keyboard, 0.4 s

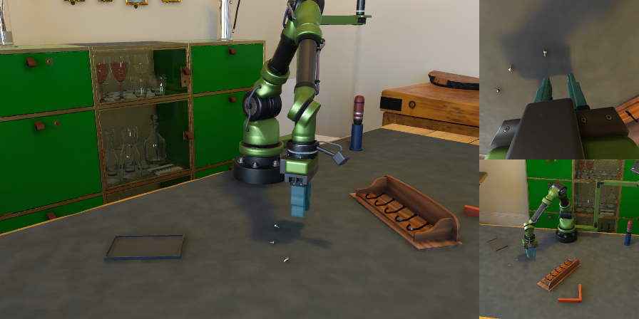R 133 394 938, 0 100 1, 39 -1 92, 31. Camera 443, 0 29 96, 100 0 0

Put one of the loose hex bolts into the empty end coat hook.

> a67 f8 s32 e12 x7
